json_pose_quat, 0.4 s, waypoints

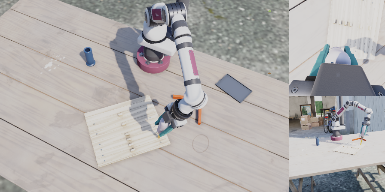R 411 226 159, 15 -37 -92, -65 -74 20, 35. Camera 862 392 1091, -49 -25 -83, -46 89 0
{"arm": {"position": [0.411, 0.226, 0.159], "rotation": [0.154, 0.922, -0.329, 0.134], "gripper": 0.035}}

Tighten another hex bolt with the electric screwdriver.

{"arm": {"position": [0.404, 0.218, 0.162], "rotation": [0.145, 0.892, -0.403, 0.146], "gripper": 0.026}}
